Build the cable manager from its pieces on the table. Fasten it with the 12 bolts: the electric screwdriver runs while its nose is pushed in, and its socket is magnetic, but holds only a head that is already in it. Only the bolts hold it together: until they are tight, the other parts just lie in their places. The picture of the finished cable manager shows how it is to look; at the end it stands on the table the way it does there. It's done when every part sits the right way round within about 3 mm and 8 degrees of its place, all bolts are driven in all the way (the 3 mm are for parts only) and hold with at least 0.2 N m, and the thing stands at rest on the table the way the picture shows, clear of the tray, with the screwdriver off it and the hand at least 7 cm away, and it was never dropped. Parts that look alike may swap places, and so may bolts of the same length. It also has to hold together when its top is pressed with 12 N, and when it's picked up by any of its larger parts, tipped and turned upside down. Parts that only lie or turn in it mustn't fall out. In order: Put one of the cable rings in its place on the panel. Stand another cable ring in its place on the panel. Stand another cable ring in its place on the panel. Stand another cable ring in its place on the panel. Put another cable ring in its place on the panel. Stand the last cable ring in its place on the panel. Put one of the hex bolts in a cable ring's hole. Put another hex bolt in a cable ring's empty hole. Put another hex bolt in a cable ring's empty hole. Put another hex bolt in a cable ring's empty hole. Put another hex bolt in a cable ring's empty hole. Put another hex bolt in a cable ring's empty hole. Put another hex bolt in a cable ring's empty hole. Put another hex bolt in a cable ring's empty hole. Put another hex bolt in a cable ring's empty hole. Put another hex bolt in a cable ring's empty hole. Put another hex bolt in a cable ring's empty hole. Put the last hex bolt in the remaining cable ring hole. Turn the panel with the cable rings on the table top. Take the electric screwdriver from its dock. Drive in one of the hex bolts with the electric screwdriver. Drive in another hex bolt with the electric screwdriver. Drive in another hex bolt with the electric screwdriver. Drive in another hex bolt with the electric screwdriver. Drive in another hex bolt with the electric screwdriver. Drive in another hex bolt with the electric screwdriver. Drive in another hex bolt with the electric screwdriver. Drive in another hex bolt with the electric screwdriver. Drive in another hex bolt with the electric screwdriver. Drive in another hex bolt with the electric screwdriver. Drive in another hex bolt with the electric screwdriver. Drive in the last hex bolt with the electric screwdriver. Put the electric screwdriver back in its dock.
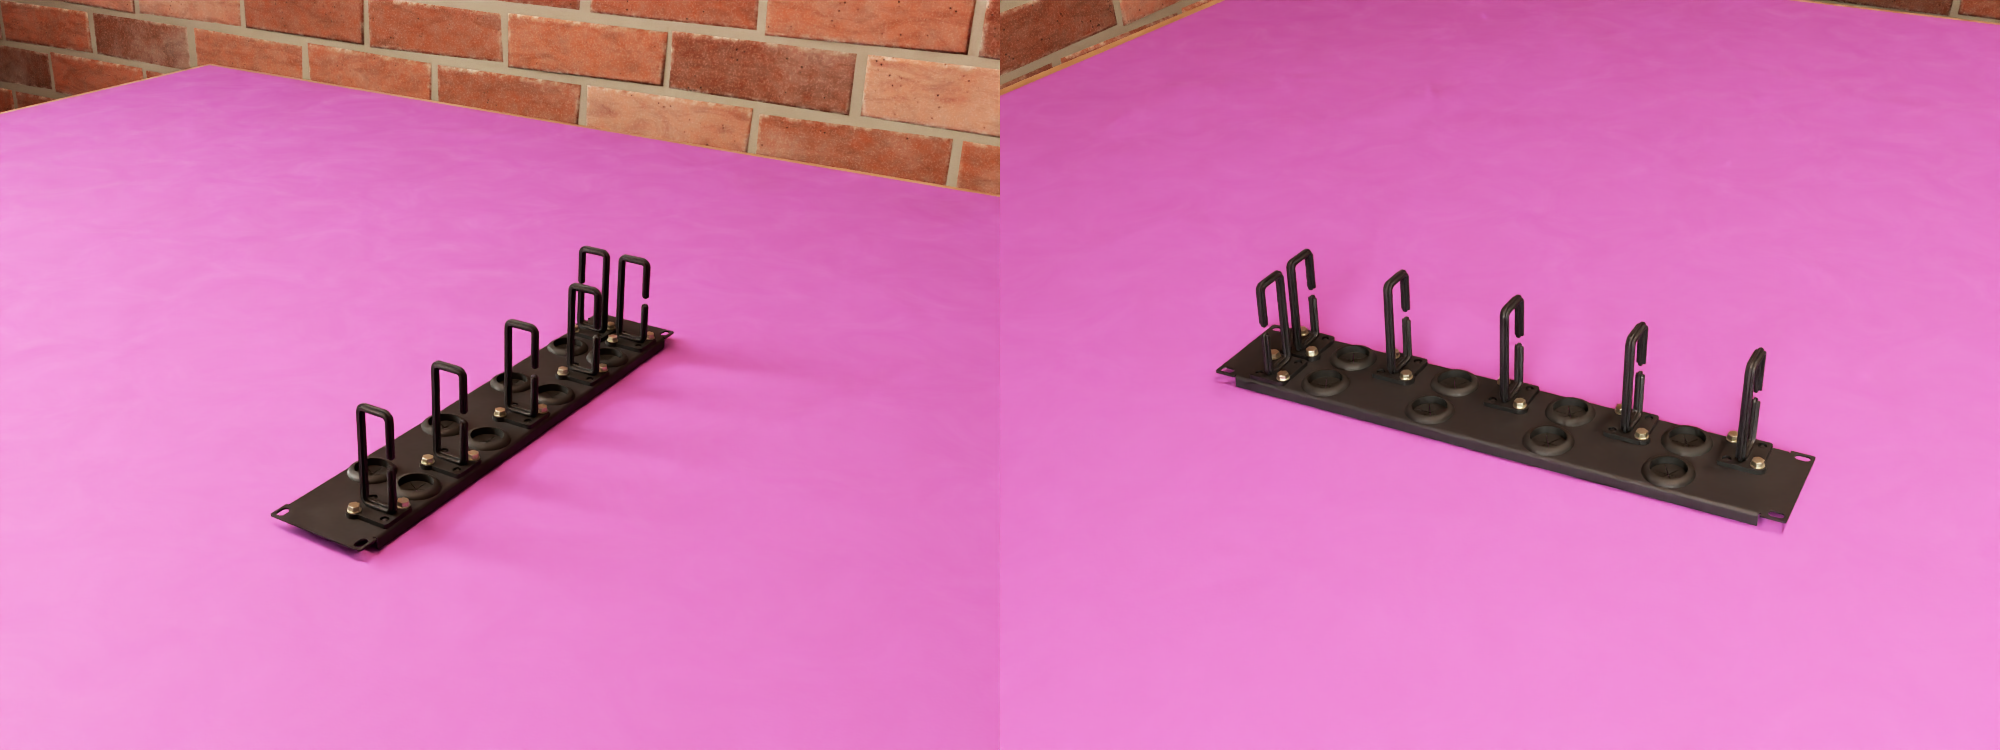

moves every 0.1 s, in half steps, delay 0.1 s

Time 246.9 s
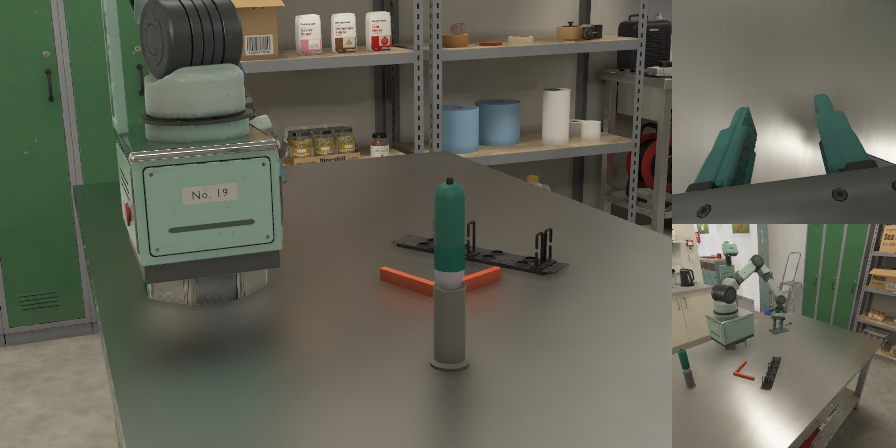C515 R462591666536588469416516449049e406475649

R411496556516510514500e498480488
R412496558516510514500
R415496555516510514500e507484495
R413496556516510514500
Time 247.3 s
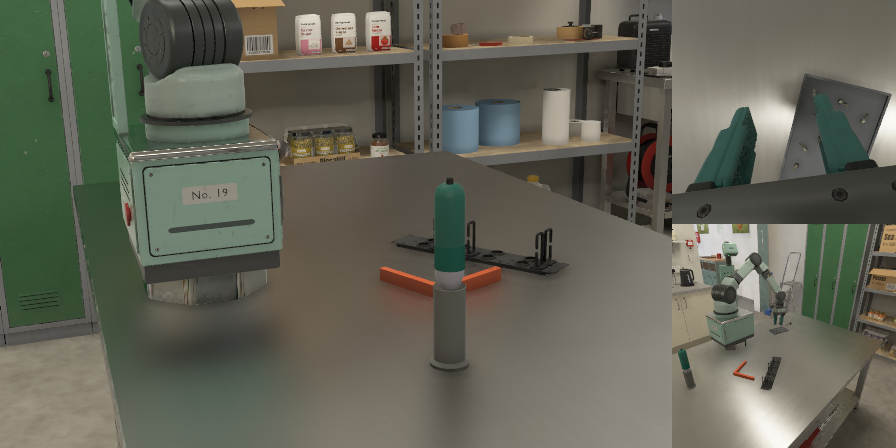C515 R441590680524595478410513458049e405471646

R414494558516510514500
R410496560514510514500e500500500
R414498560514512514500e509502507
R418500557514512514500
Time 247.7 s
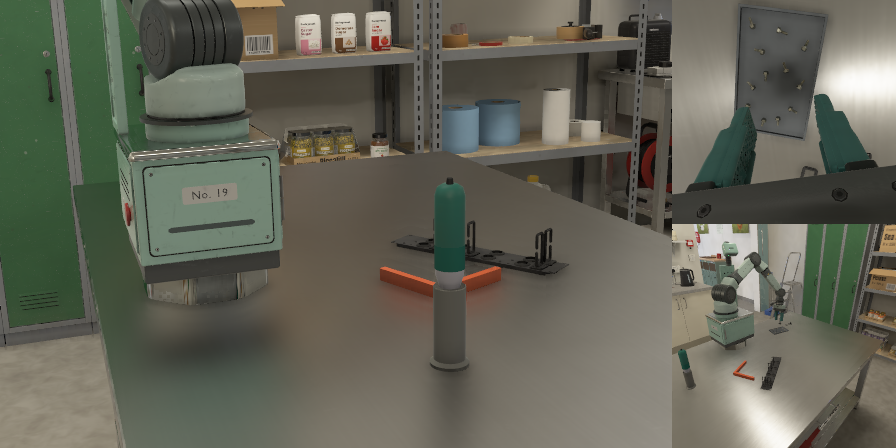C515 R424589691515598487407509465049e405471646

R421500554514510514500
R425502550514508512500
R439504540512508510500
R452506530507506509500
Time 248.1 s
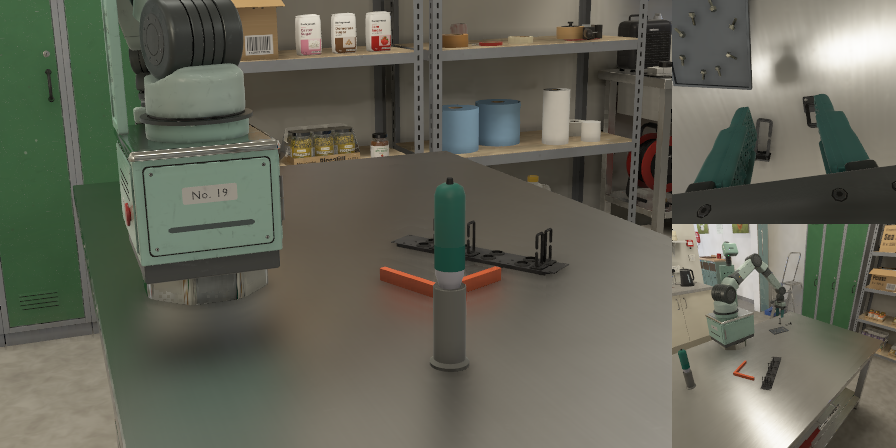C515 R406589703504600497404503474049e403474647

R473506520505504505500
R487508510503502504500
hold
hold
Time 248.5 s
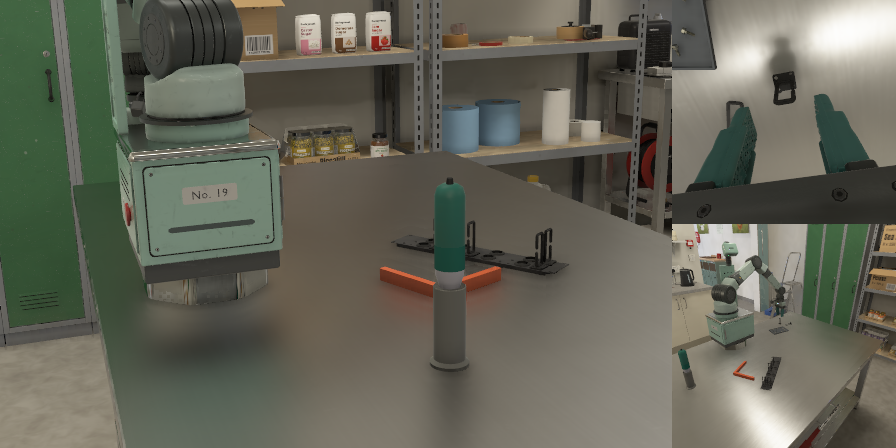C515 R400591707500600500403500477049e403476648

hold
hold
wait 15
R500506500
R500514500
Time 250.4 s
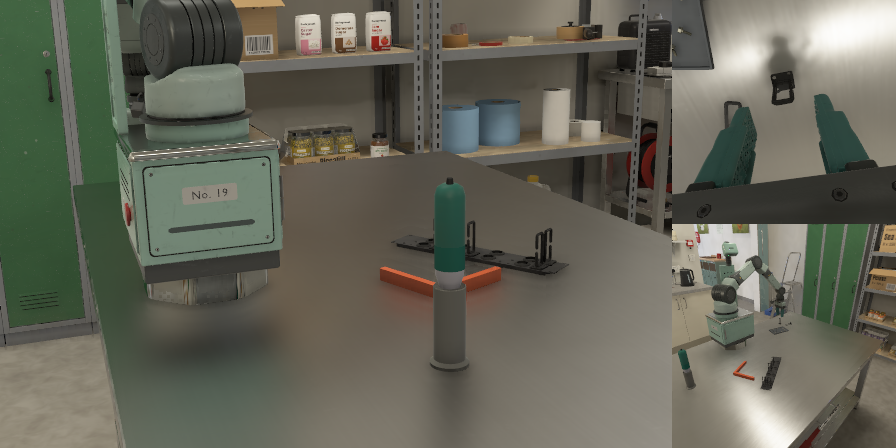C515 R400591707500600500403500476049e403476648

R500526500
R500536500
R500540498
R500534498
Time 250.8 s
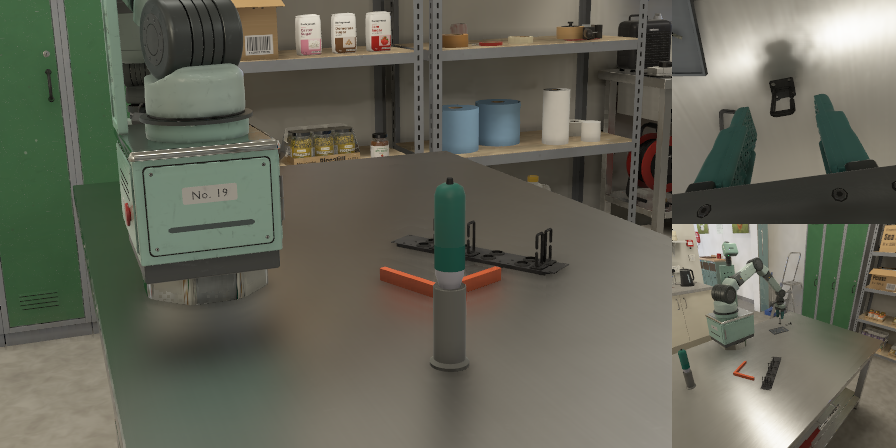C515 R400598707500600500403500476049e403481650

R500524500
R500514500
R500506500
hold
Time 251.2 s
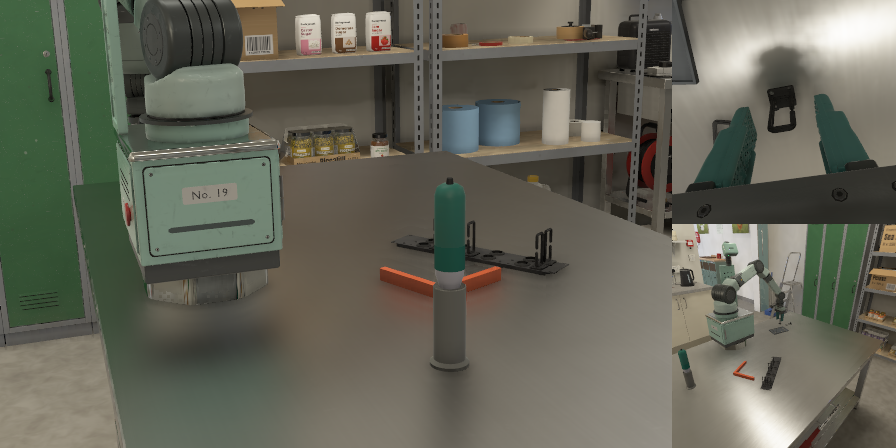C515 R400602707500600500403500476049e403483651

hold
R502500500500500500460
R502500500500500500460
R500500500500500500460
hold
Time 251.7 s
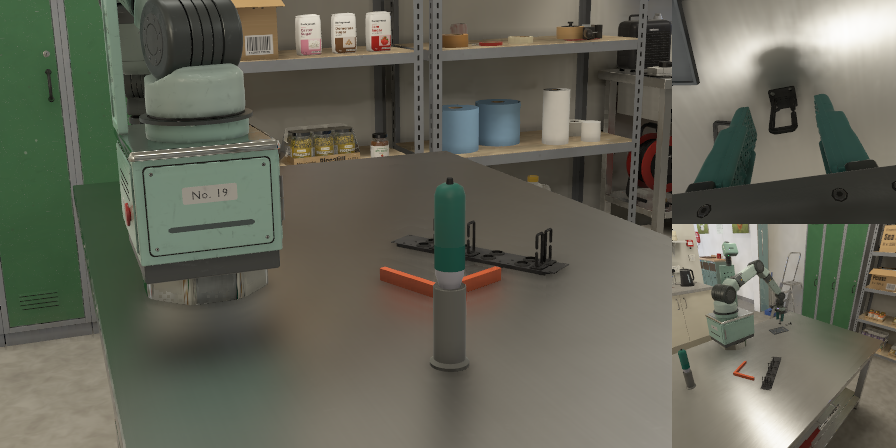C515 R400602707500600500403500476049e403483651

R500500500500500500466
hold
hold
hold
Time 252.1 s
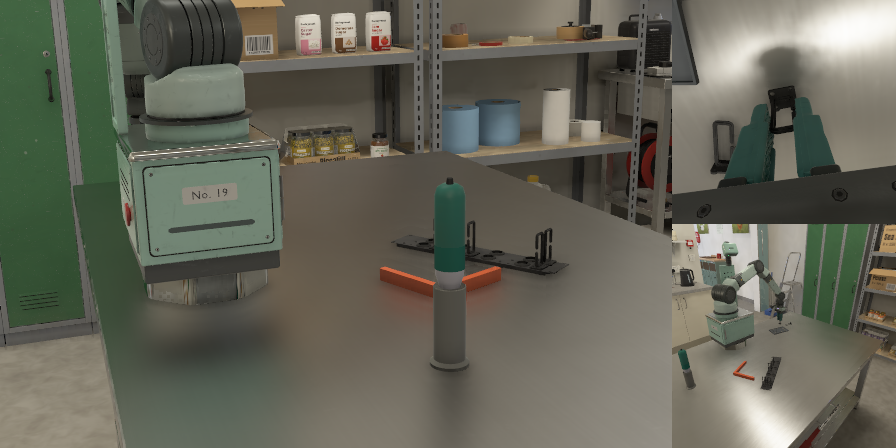C515 R400602707499600500403499477020e403483651

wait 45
R500496500
R500490500
R502478498
R505464495
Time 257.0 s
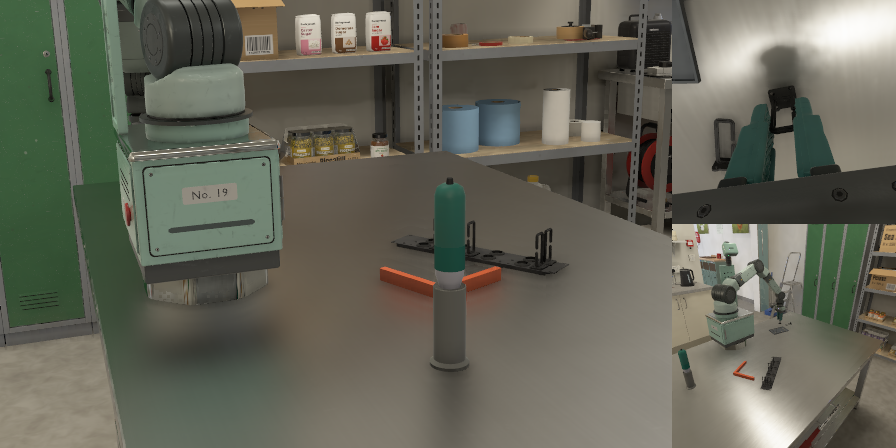C515 R400600707500600500403500476020e403482651

R516456485500498500500
R533456475500496500500
R551466462500494500500
R567476451500492500500e534448487
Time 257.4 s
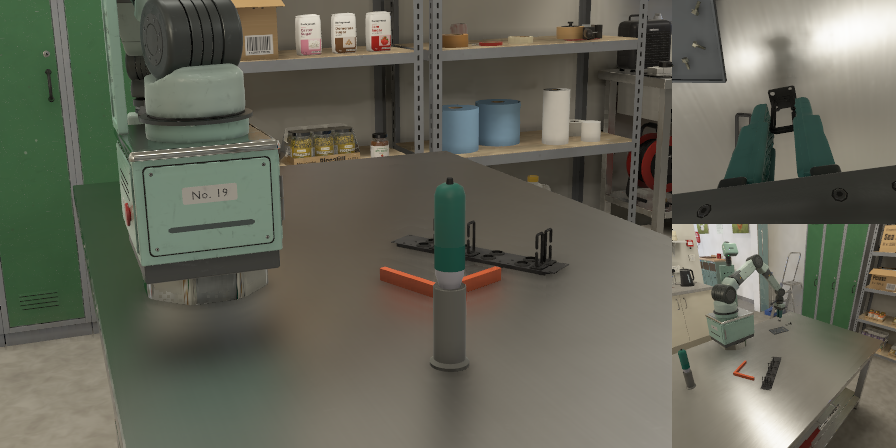C515 R407591702499600500403499474020e408471647

R578486444498492500500
R587492444498490500500
R591492444498490500500
R592490440500490500500
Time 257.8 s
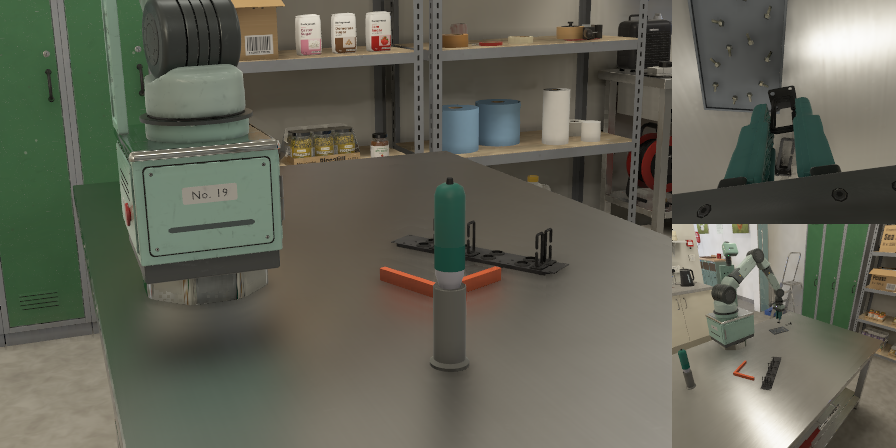C515 R425588690499600500406499467020e419461646

R590492438500490500500
R588494440500490498500
R590494442498490498500
R591494444498490500500
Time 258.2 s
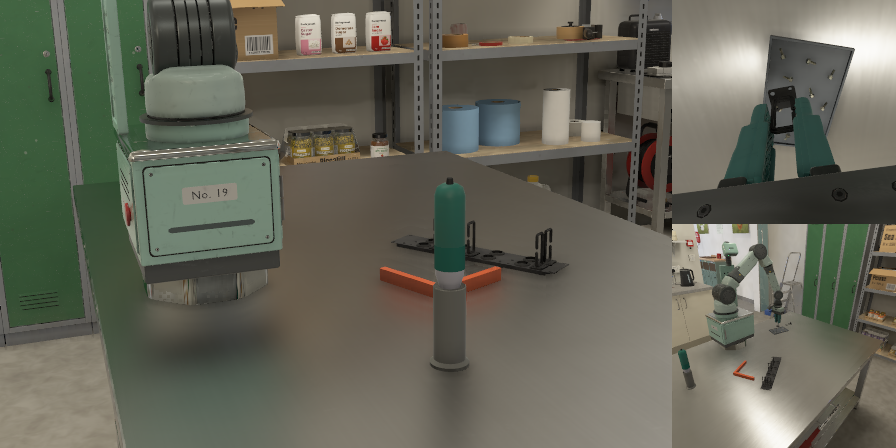C515 R444587677499600500408499460020e435454644

R594496441500492500500
R590496442500492500500
R588498438498490500500
R587500434498490500500
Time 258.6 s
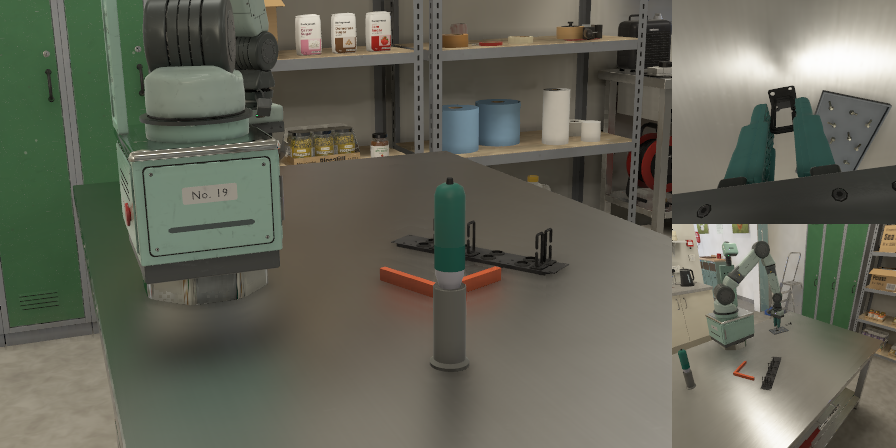C515 R462586666499600500411499455020e450451642

R583496435500490500500
R580490439500490500500
R586488438500490500500
R588488440500492500500e560488458
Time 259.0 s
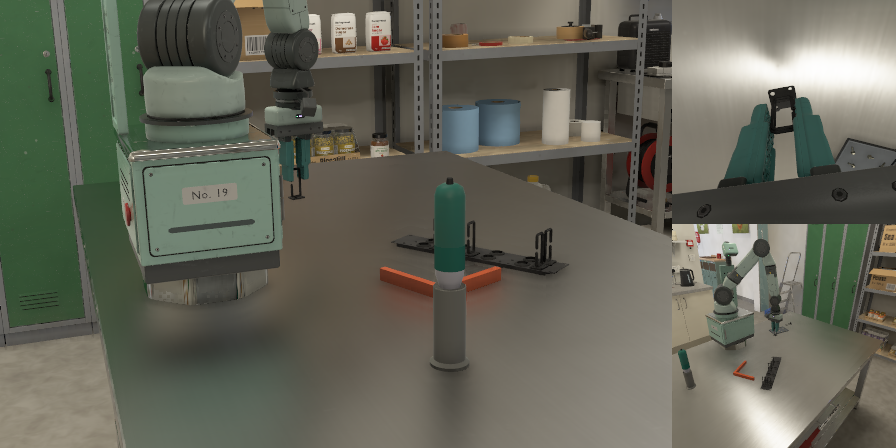C515 R480585652499600500415499448020e468448635

R588490442500492500500
R586496442498490498500
R586500440498490498500
R590498438500490500500
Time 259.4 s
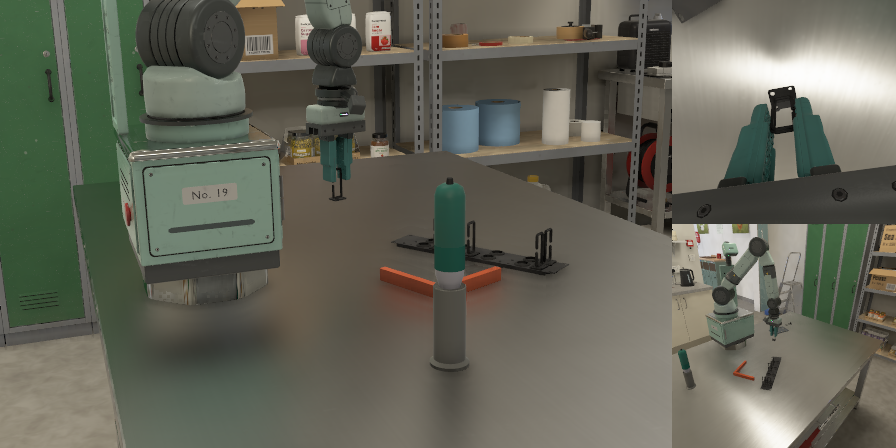C515 R501583638499600499419499441020e484446624

R592498438500490500500
R590500440500490500500
R588500440500490500500
R588496440500492500500
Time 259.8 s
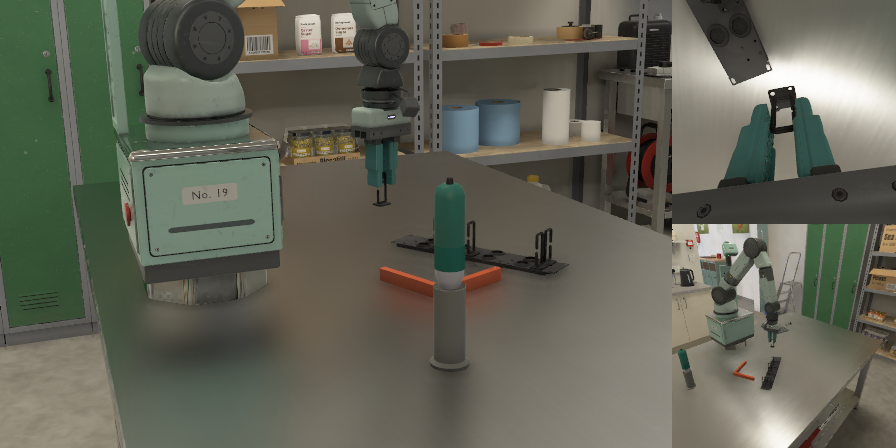C515 R521583625498600500424498435020e498447611

R588494442498492498500
R590496442498490498500
R592496442500490500500
R588494442500490500500
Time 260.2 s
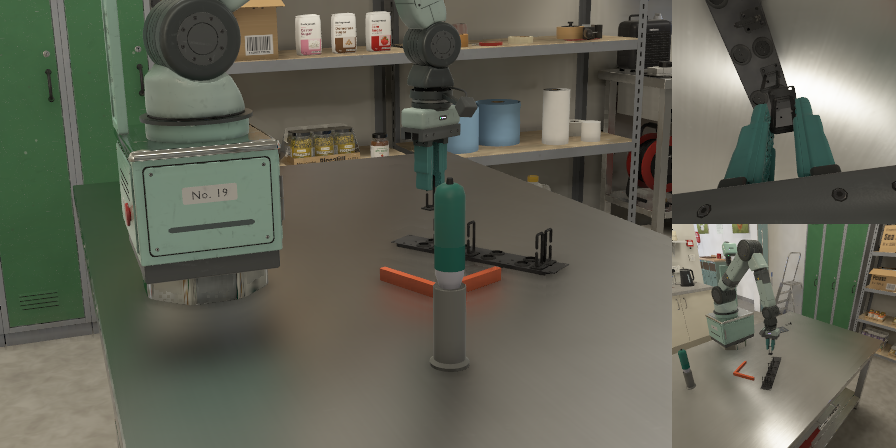C515 R540582612498600499428498430020e507450600

R584494441500490500500
R578498444500492500500
R571510449500492500500
R560522458500494500500e535536477
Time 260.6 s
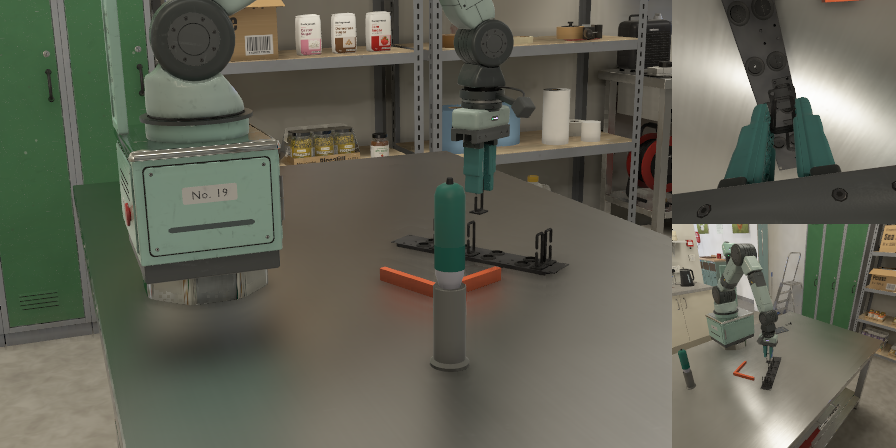C515 R558582600498600499433498426020e515455590

R544540471500496498500
R528552482500498498500
R513556492
R502552500
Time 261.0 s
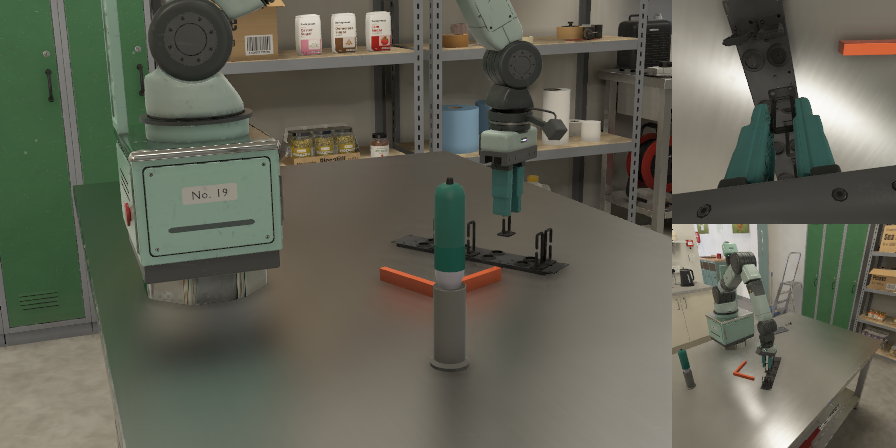C515 R564592595498600499435498424020e522464588

R500538500
R498522500
R500510500
hold
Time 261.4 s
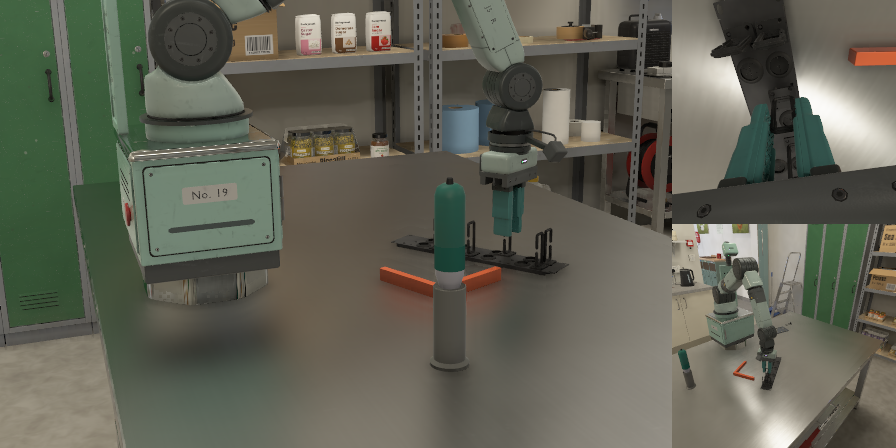C515 R564597596499600499435498424020e524468588

hold
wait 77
R500502500500498500500
R498508498
R498512498
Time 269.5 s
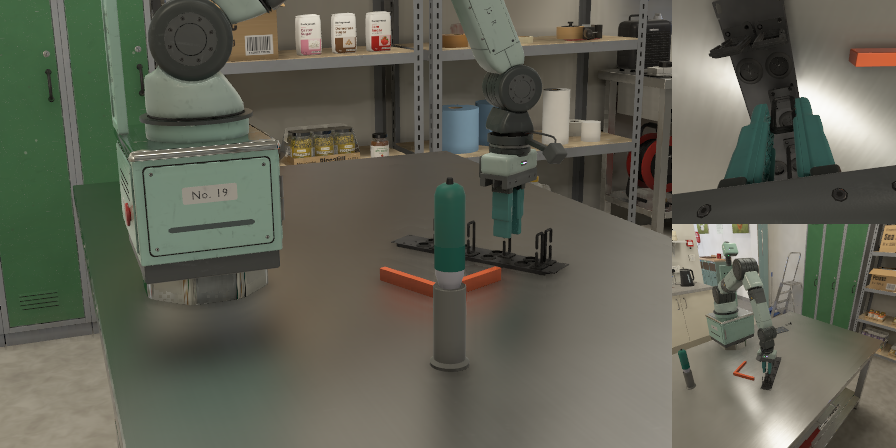C515 R564598595499600499435498424020e525469588

R500510498
hold
R500502500
R498504500
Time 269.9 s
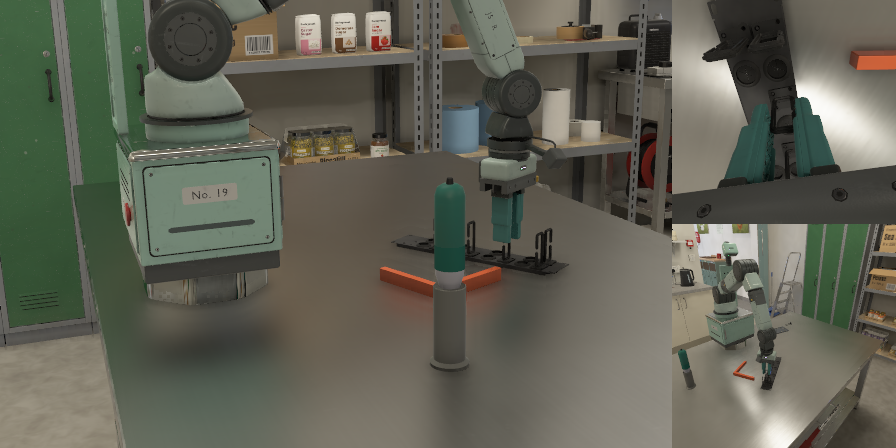C515 R564600595499600499435498424020e525470588

hold
hold
R500502500
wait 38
R500502500500500500514
R500502500500500500513
hold
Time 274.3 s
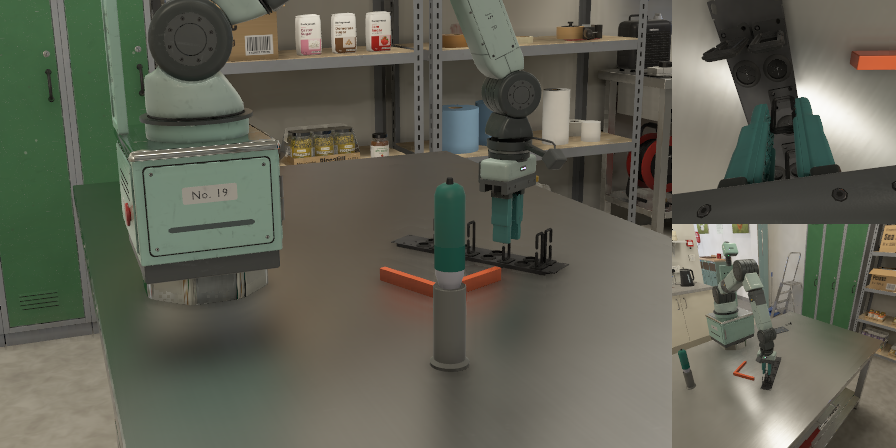C515 R564600595499600499435498424020e525470588

hold
hold
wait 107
R500496500
R498488500
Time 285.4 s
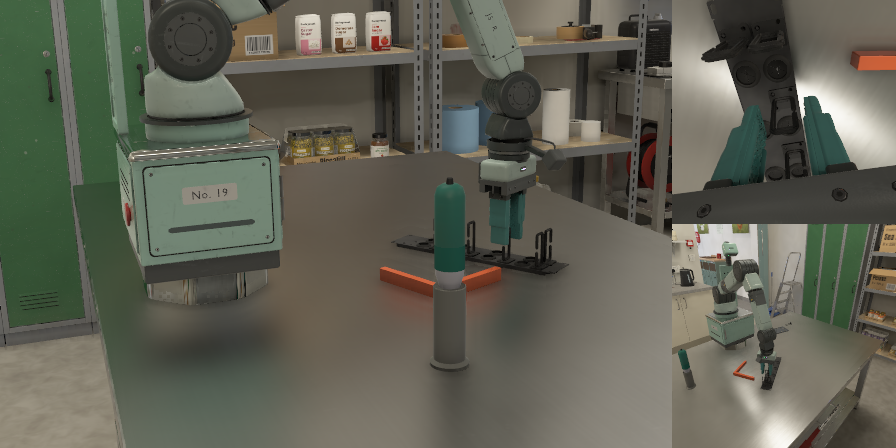C515 R564600595499600499435498424033e525470588

R496474501
R494462503500502500500
R484458515502504500500
R470460529504506499517
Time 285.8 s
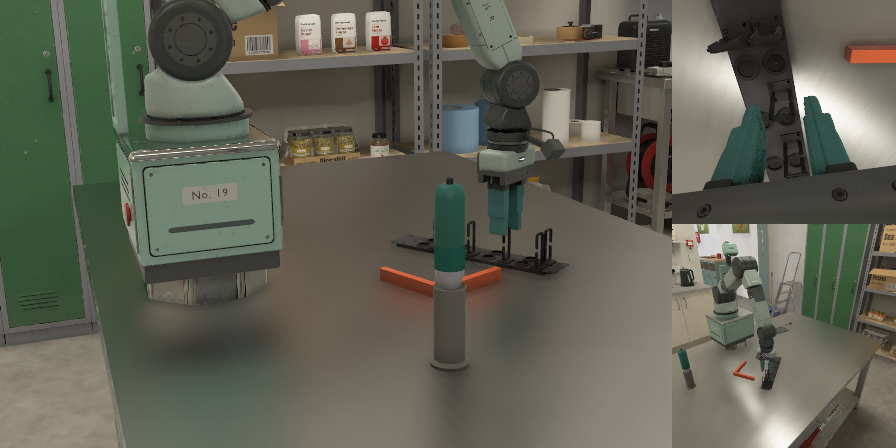C515 R563594596499600499435498424033e522464588

R456470543506508501500
R444482555508510501500
R428494561510512500500
R417500565510514500500
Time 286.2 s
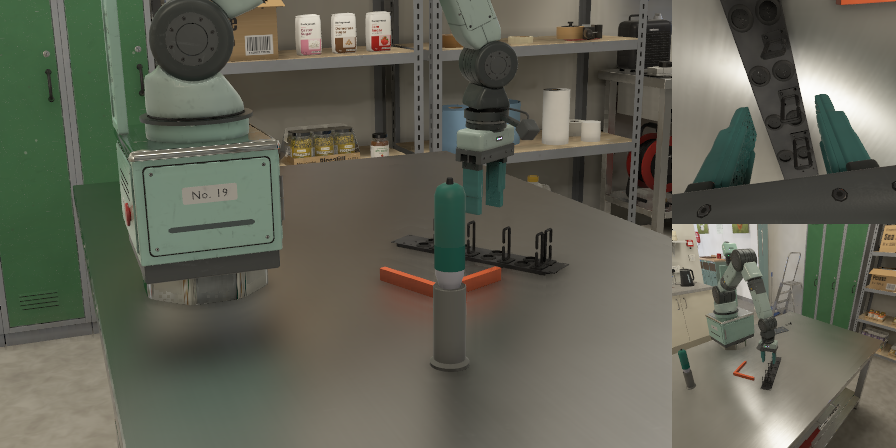C515 R552588606499600504430502429050e516457591

R415504567510514502500
R417506565510514502500
R420504563512514502500
R419504565512514502500
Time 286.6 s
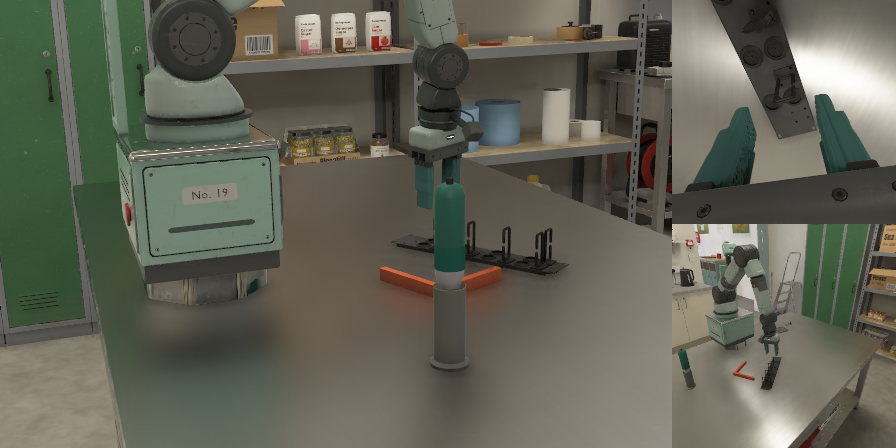C515 R537589618499599511424506436050e513455595

R417502563510514502500
R415502564510514502500
R417502565510514502500
R421502565511514504500
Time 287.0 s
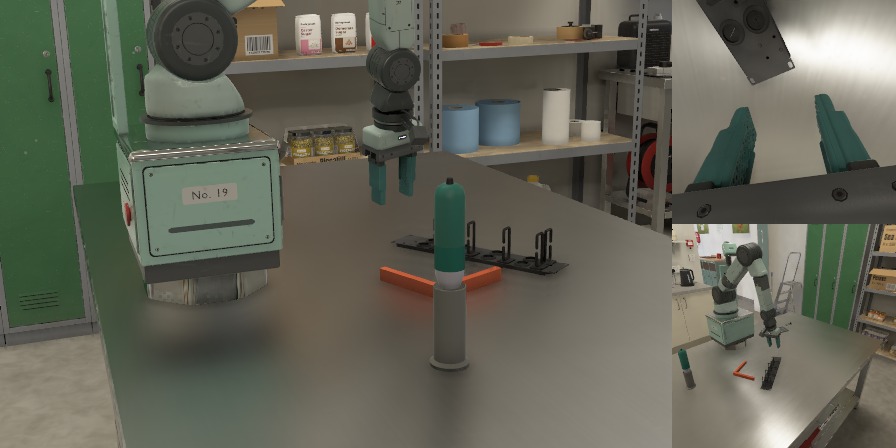C515 R516590633499598520416510446050e509454602

R419502567511514504500e502512526
R423504564511514504500
R419506567511514504500
R416506571513514504500
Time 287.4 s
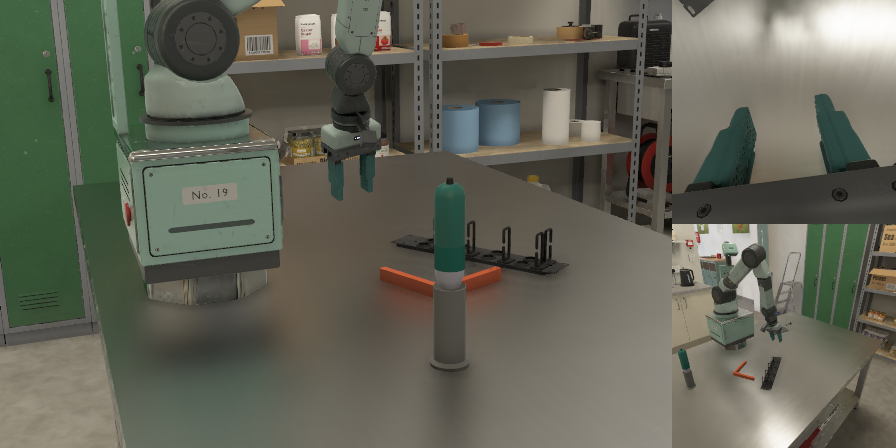C515 R499590648499596527411512457050e510457610

R418506571511512504500
R422508571511512504500
R420508571511514504500
R418506571511514504500
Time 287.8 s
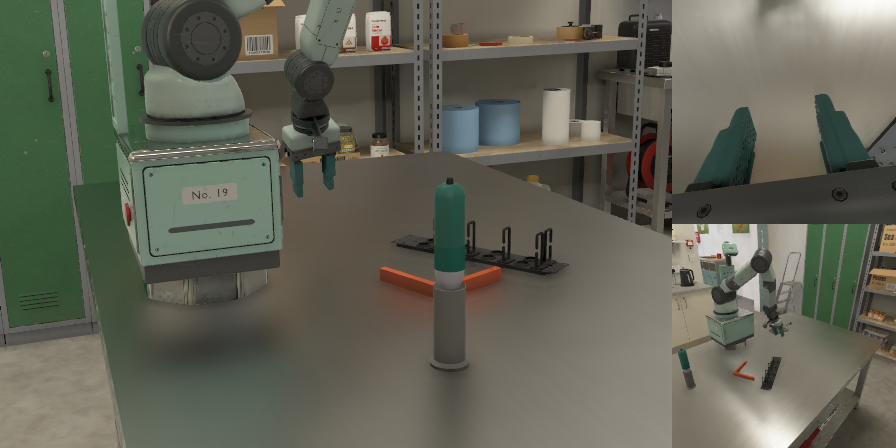C515 R481592663499594535406512467050e508464622

R416504573511512506500e485542561
R414504574513512506500
R421504569511512506500
R421504567511512506500
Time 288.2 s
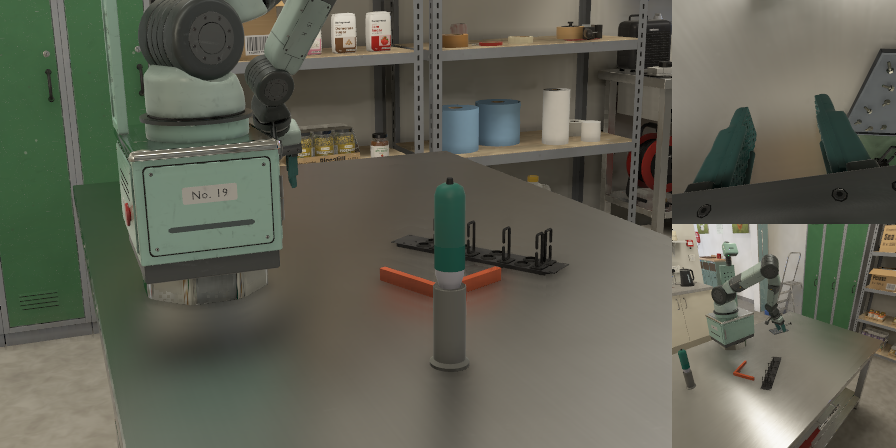C515 R463593678499591542403510477050e503473636

R419506567511512506500e466546558
R419506567511514506500
R417504567511514506500
R419498567511512506500e453540550
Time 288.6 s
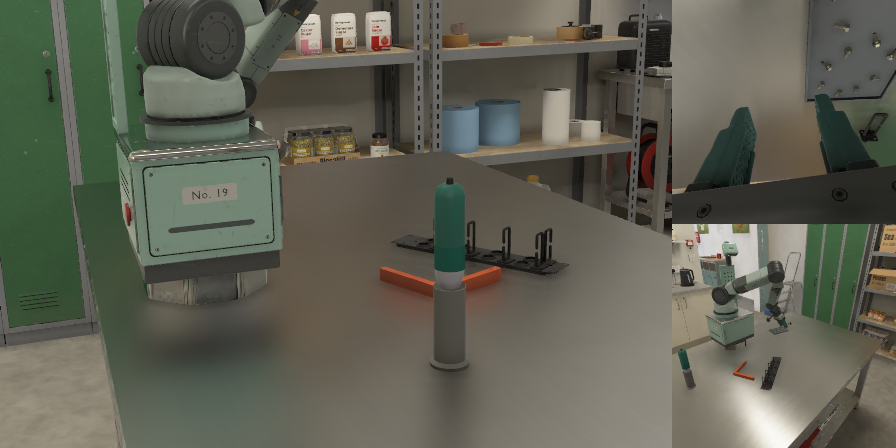C515 R448594691500588548401507486050e497479645

R419498565511510508500
R419500565511512508500
R423504564511512506500
R428506561511510506500e451544536
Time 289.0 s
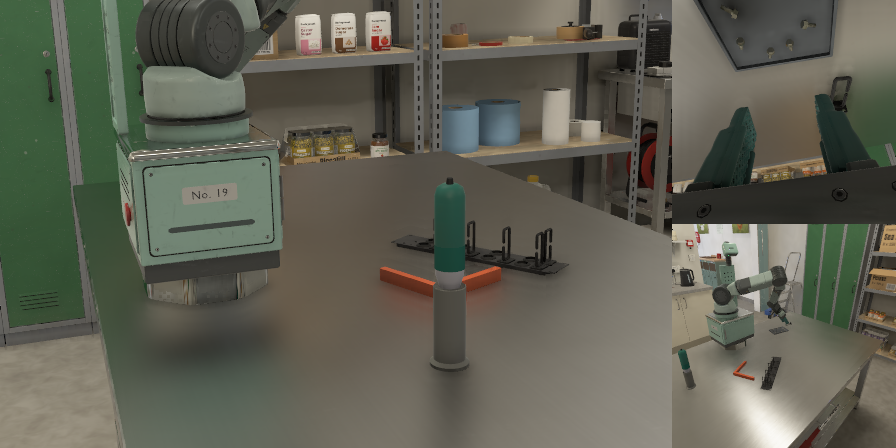C515 R430594705500584555400503496050e485487655

R439510554509508507500
R456512541507506505500
R471512525505502503500
R484510513502502502500
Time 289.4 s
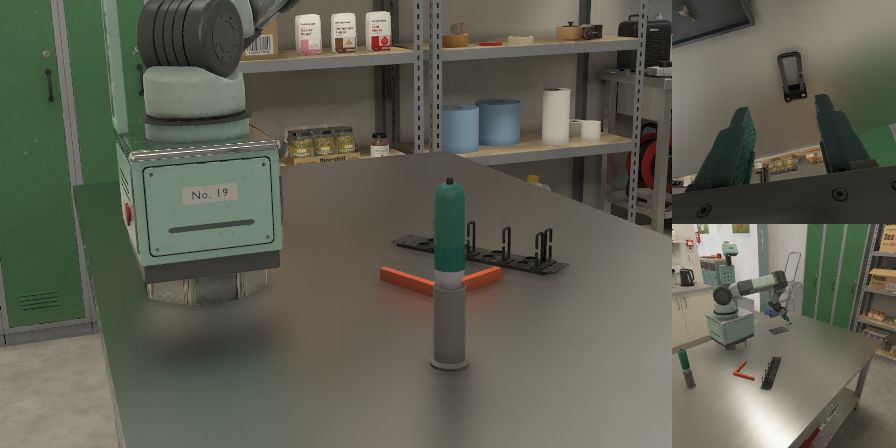C515 R417597717500580560400498502050e475497663

hold
hold
hold
R500500500
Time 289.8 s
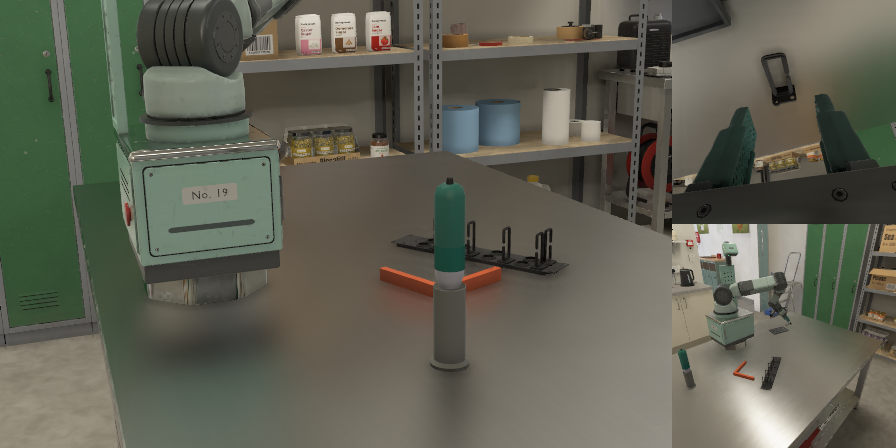C515 R415598718500579561400498503050e474498663

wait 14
R500502502
R501510504
R501522508
R500532510500498500500
R500536512
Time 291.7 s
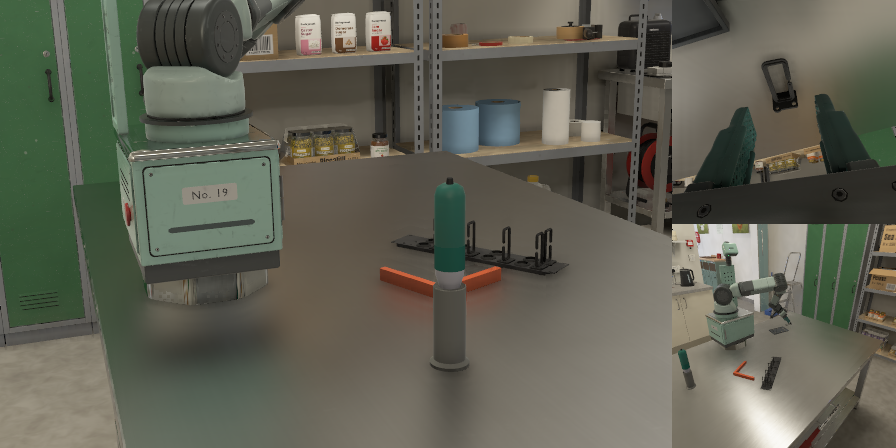C515 R416602720500579561400498503050e473501664

R501532510e501534504
R501524508
R501514504
R500508502
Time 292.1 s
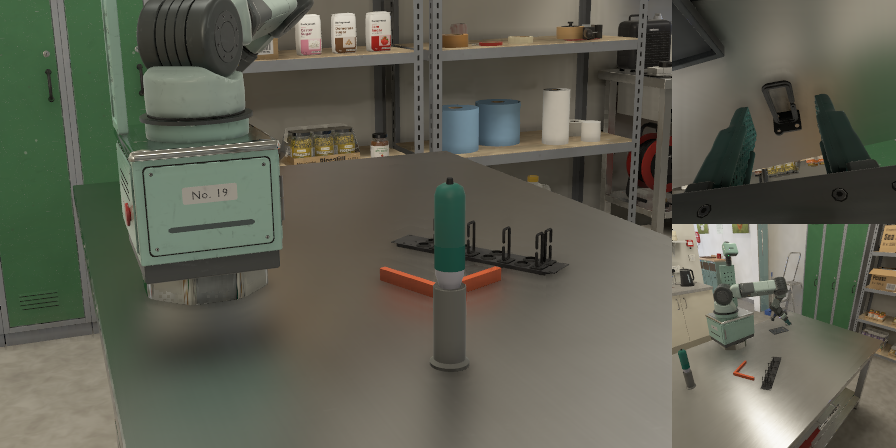C515 R416607721500579561400498502050e473506665

hold
hold
R500500500502500500460
R500500500502500500460
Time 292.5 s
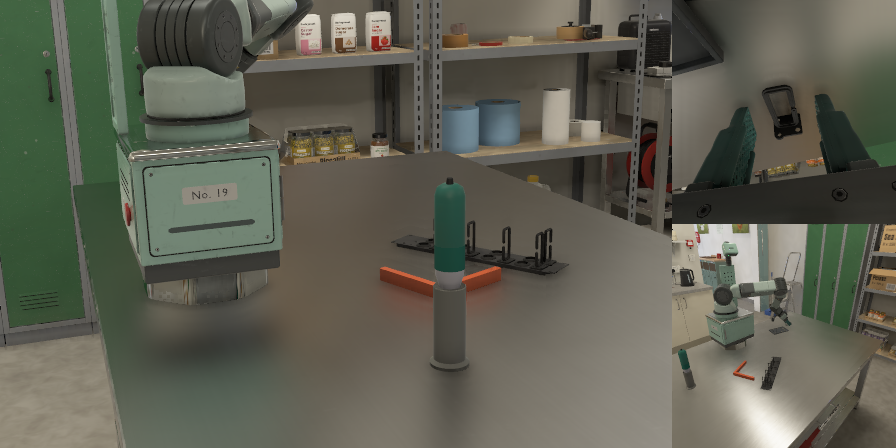C515 R416608721500579561400498502049e473507665

R500500500500500500460
R500498502500500500465
hold
R500500500
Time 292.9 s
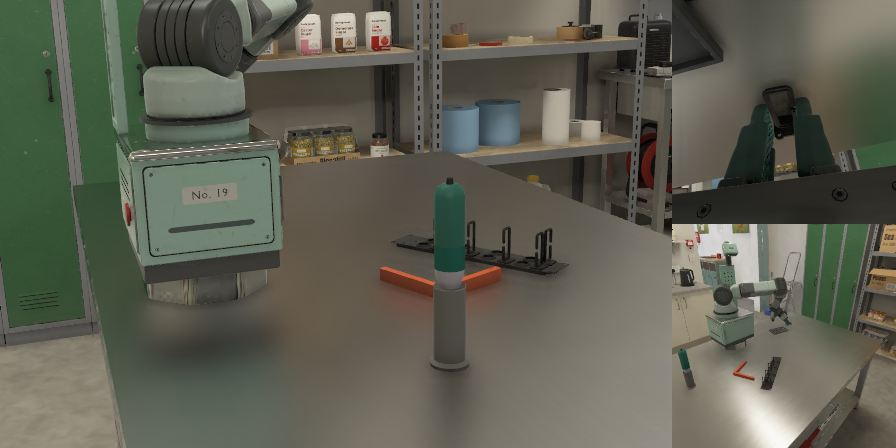C515 R416608722500579561400498502020e473507665

hold
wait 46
Re472472504
Re440444507
R498500500e424436505
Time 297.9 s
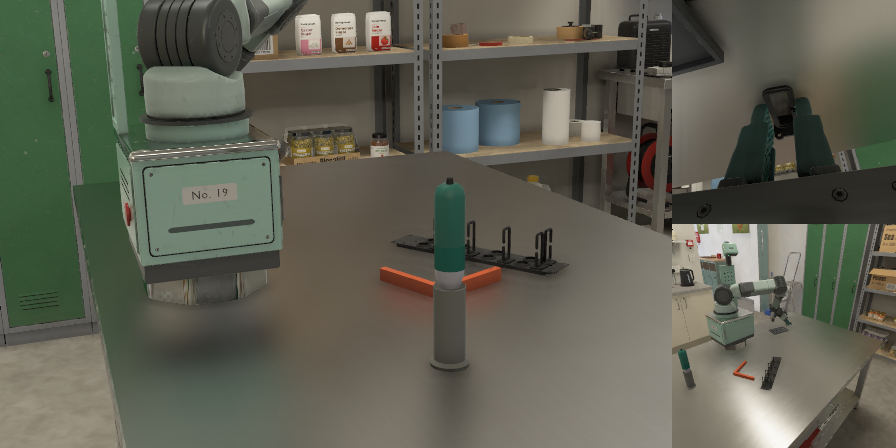C515 R416608722500579562400498502020e471504665

Re419440502
Re419448498
Re418456494
Re418464492
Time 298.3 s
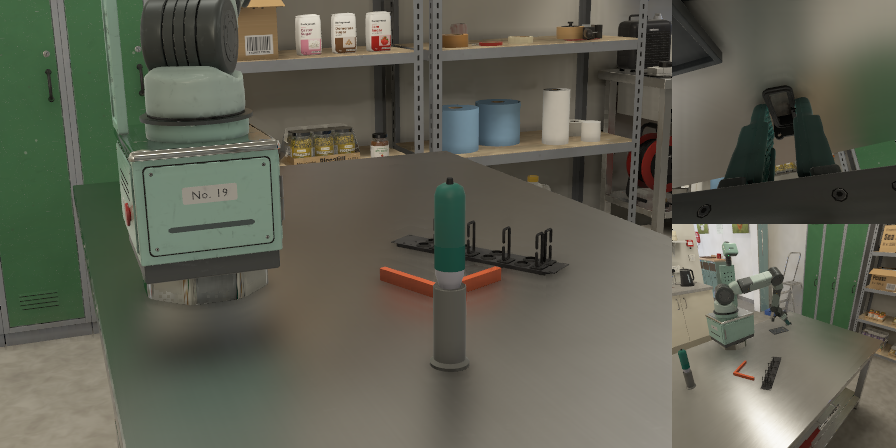C515 R415608722499579562400498502020e450490665

Re422470490
Re423476487
Re427482487
Re433488486
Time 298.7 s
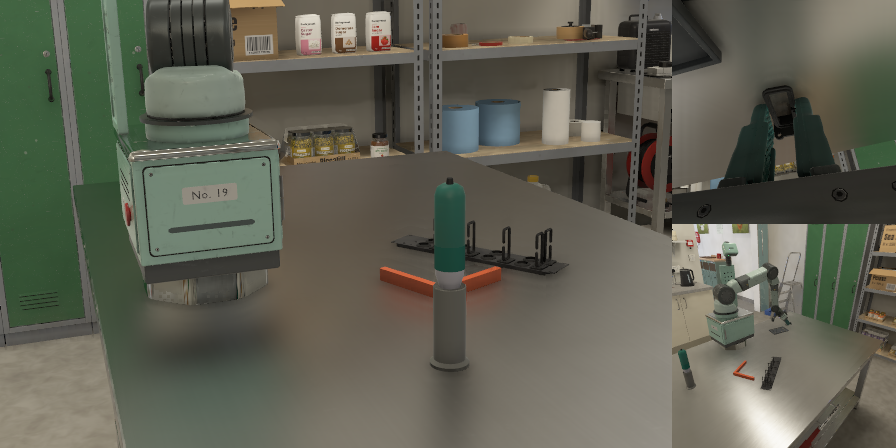C515 R415608722499579561400498502020e434485663

R500494500e454488487
R502488498
R511484490495500497500
R521480481491498493500
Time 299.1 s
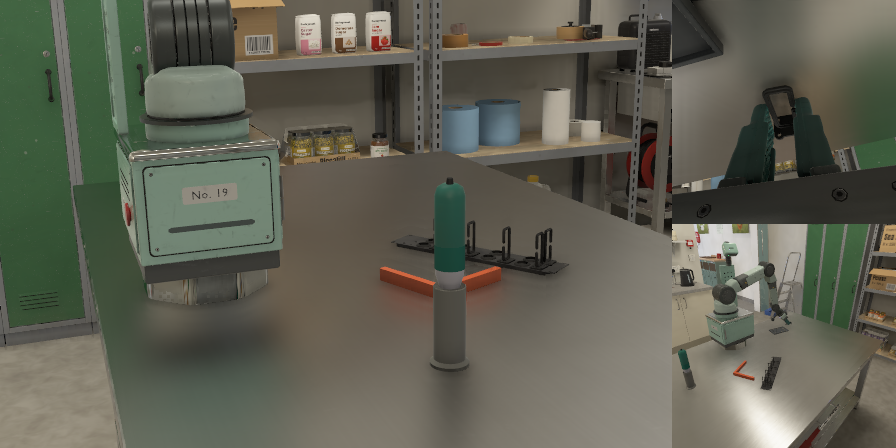C515 R416606721500580561400499502020e428482661

R536476468486494488500
R552478456483494482500
R564480444477492479500
R571486437472490478500
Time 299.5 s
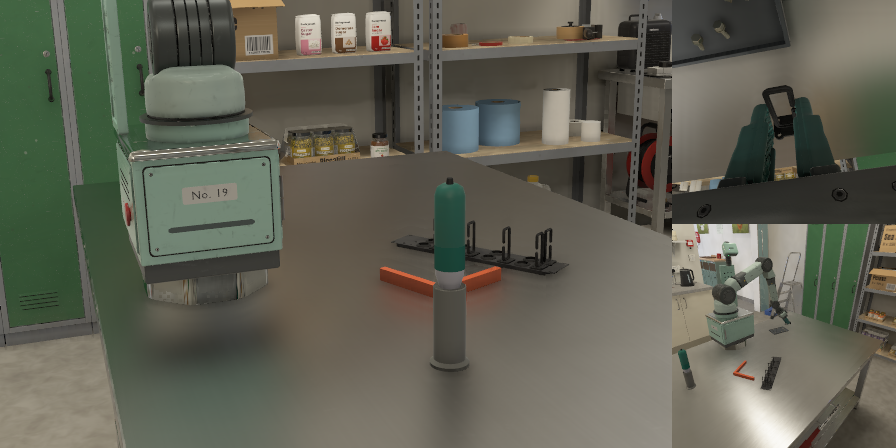C515 R426601712507586551401510497020e426473656

R577490432470490476500
R578494429470490476500
R580494429470490476500
R577494434470490478500
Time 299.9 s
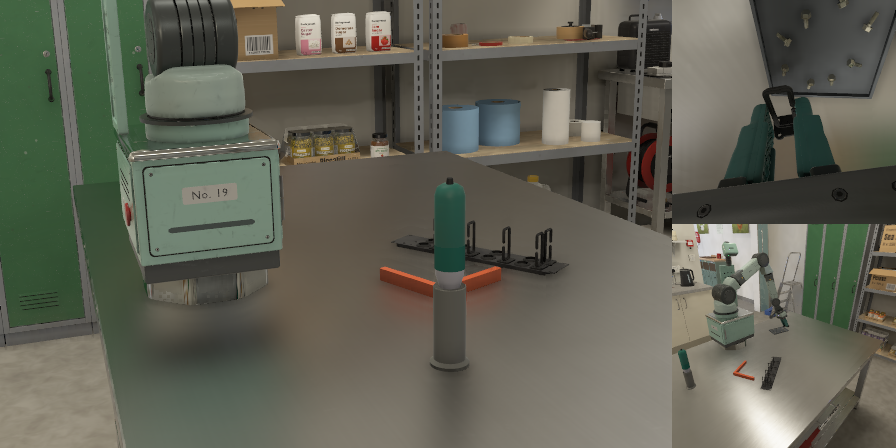C515 R443599697519593533404525485020e421468652

R575494434468488478500
R573494436469488480500
R577494434467488481500
R579492431467490481500
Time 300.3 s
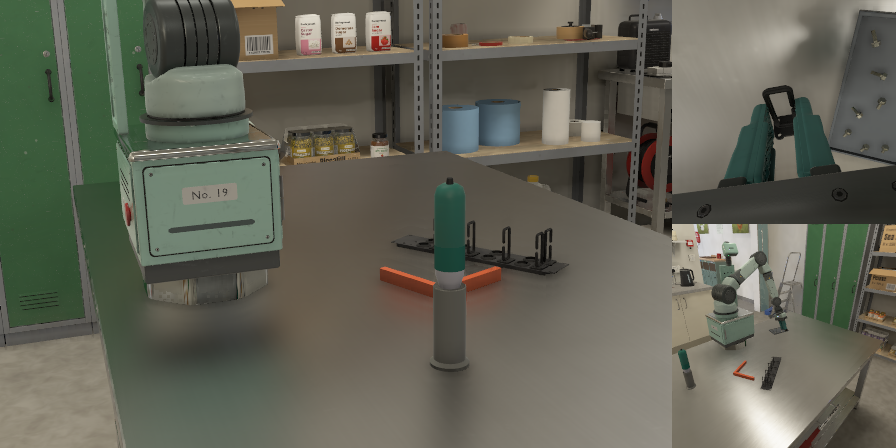C515 R459597683530594513410533470020e418468650

R579490431467490481500
R577488432467488483500
R579490431467488485500
R579494435467490485500
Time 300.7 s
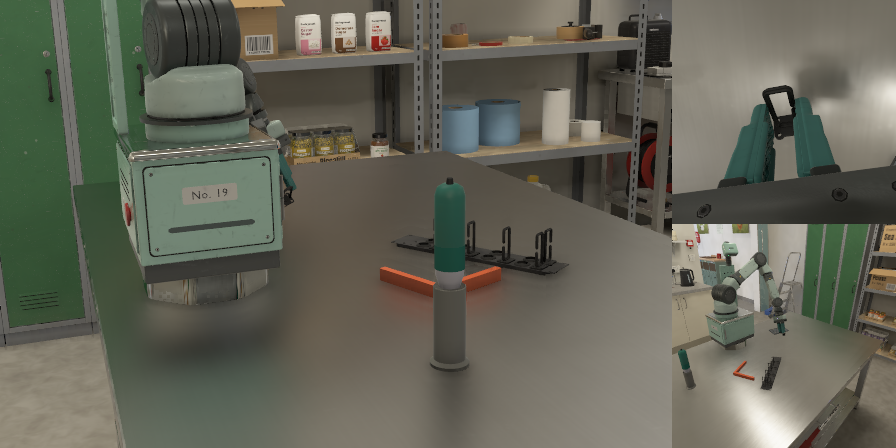C515 R476595668542591493418534454020e417471652

R578496438465490485500
R578494438465490485500
R576490438466492487500
R574490438466492487500
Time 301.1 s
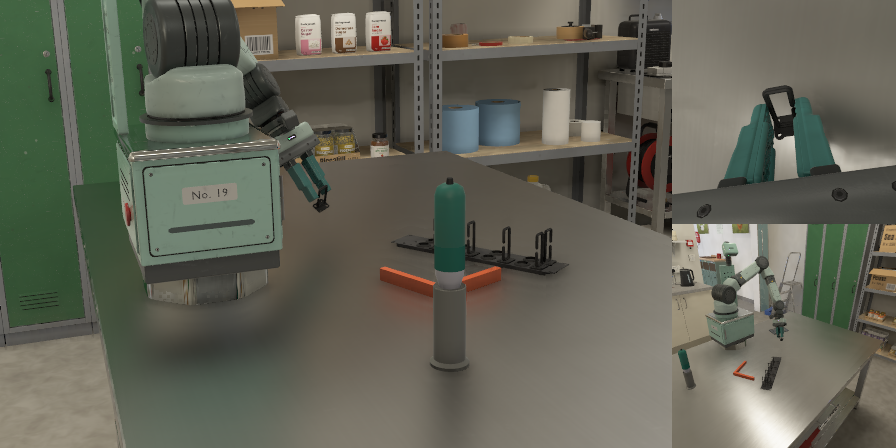C515 R491594657551583477424530442020e417477655

R575492436464492487500
R576492438464492489500
R575492436464492489500
R571492437464492491500
